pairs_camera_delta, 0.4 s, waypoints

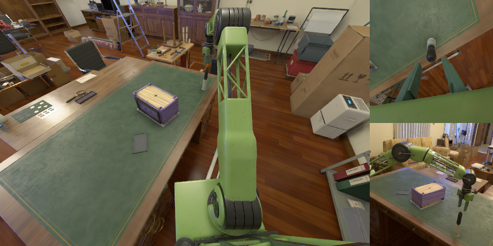R 192 -506 1063, 1 65 76, 70 -54 46, 46. Base. Head -5 50. Camera 737, 0 -64 -77

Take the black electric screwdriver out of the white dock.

position x=+3 y=+13 z=+9 rotation rx=+1.0 ry=+0.0 rz=+0.4 | base forward=+0 left=+0 turn_left=+0.0
